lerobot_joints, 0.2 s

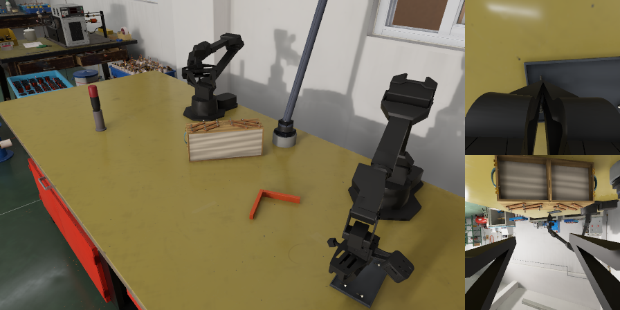R joints 12 -60 158 72 55 -88, 197 -277 222, 35 88 -32, -93 37 -2, 66. L joints -15 19 105 0 57 78, 450 572 22, 0 0 -100, -100 -4 0, 0. Camera 1002 781 664, -58 -64 -50, -74 67 1
{"right_j1.pos": 12.1, "right_j2.pos": -60.1, "right_j3.pos": 158.0, "right_j4.pos": 72.4, "right_j5.pos": 55.4, "right_j6.pos": -87.8, "right_grip.pos": 100, "left_j1.pos": -14.7, "left_j2.pos": 19.1, "left_j3.pos": 104.6, "left_j4.pos": 0.2, "left_j5.pos": 56.6, "left_j6.pos": 77.6, "left_grip.pos": 0}

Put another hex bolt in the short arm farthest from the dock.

{"right_j1.pos": 12.1, "right_j2.pos": -60.1, "right_j3.pos": 158.0, "right_j4.pos": 72.4, "right_j5.pos": 55.4, "right_j6.pos": -87.8, "right_grip.pos": 100, "left_j1.pos": -15.1, "left_j2.pos": 18.2, "left_j3.pos": 105.5, "left_j4.pos": 0.5, "left_j5.pos": 56.4, "left_j6.pos": 77.6, "left_grip.pos": 0}
